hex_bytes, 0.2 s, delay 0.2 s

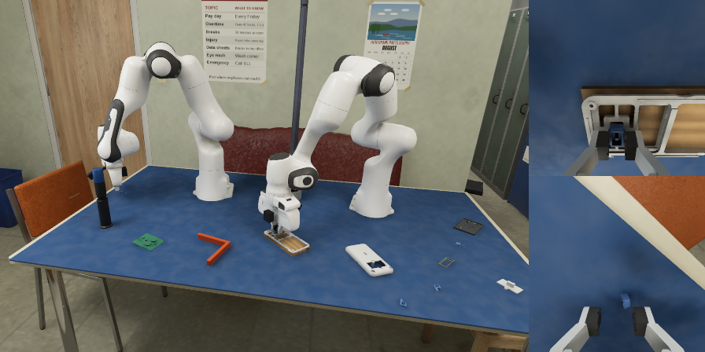R -656 630 1459, 0 100 0, -47 0 89, 30. L 62 649 1139, 0 100 0, 59 0 -81, 14. Camera 681, 1 36 93, 100 -2 0

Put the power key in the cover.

800800800800800800A0B80080080D800800800E2B
